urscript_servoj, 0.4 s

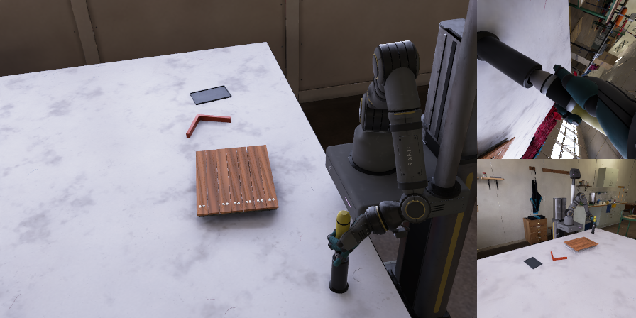R joints -69 28 13 123 -79 73 69, 288 272 905, 54 -71 -45, 74 66 -14, 0, tips 55 80 66, 17 29 69, 4 23 56. Torso joints 531. Base. Camera 588 1125 1802, -10 -80 -59, -98 17 -6
servoj([-1.2071, 0.4892, 0.2186, 2.1387, -1.3707, 1.2703, 1.2046])
rq_move(255)
set_thumb([0.055, 0.080, 0.066])
set_index([0.017, 0.029, 0.069])
set_middle([0.004, 0.023, 0.056])
set_torso([0.531])
set_base([0.000, 0.000, 0.0000])

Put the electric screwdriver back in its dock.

servoj([-1.2105, 0.5257, 0.2144, 2.1347, -1.3854, 1.2617, 1.2393])
set_thumb([0.054, 0.080, 0.067])
set_index([0.018, 0.028, 0.061])
set_middle([0.005, 0.027, 0.050])
set_base([0.000, 0.000, -0.0001])
